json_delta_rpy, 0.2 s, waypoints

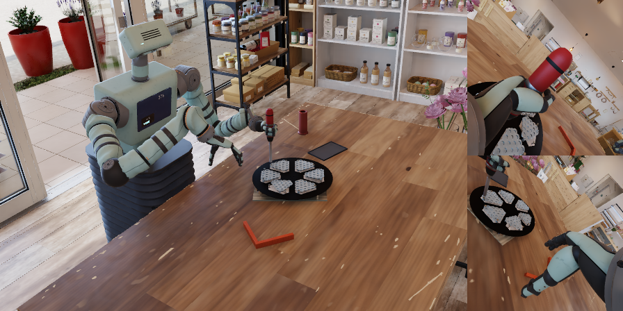R 542 -100 217, 1 0 -100, 82 57 1, 81, tips 13 -11 103, 18 87 105, 3 89 105. L 531 179 197, 50 -86 1, -86 -50 9, 0, tips 29 -53 87, 16 -30 58, 5 -30 57. Base. Camera 1442 -1170 1007, -55 68 -48, 80 60 -7

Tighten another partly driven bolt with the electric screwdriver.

{"right": {"position": {"x": -0.4, "y": -0.5, "z": -0.3}, "thumb": {"thumb_x": 0.1, "thumb_y": -0.1, "thumb_z": 0.0}, "index": {"index_x": 0.0, "index_y": 1.4, "index_z": -0.8}, "middle": {"middle_x": 0.0, "middle_y": 0.2, "middle_z": 0.0}}, "left": {"position": {"x": -1.0, "y": 0.1, "z": -1.8}, "rotation": {"roll": 0.2, "pitch": 0.1, "yaw": -0.2}, "thumb": {"thumb_x": -0.1, "thumb_y": -2.7, "thumb_z": -1.6}, "index": {"index_x": 2.0, "index_y": -8.1, "index_z": -10.9}, "middle": {"middle_x": 0.4, "middle_y": -8.1, "middle_z": -9.0}}, "base": {"forward": -0.2, "left": 0.2, "turn_left": 0.0}}
